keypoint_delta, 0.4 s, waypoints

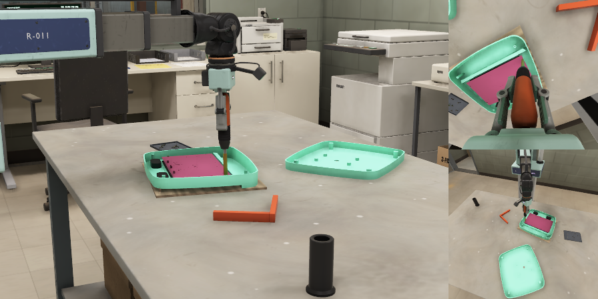R -6 306 1558, 2 100 0, -20 1 -98, 30. Base. Camera 473, 0 23 97, 100 1 0

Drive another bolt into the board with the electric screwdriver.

R504502501495501490498500509
